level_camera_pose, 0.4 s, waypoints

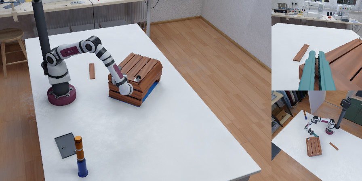R -111 952 1431, -32 15 94, 95 -1 33, 6. Camera 1144, 1 61 79, 100 -2 0
R472738608468515594595499533006

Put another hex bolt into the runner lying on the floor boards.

R472739608468515594595499533000
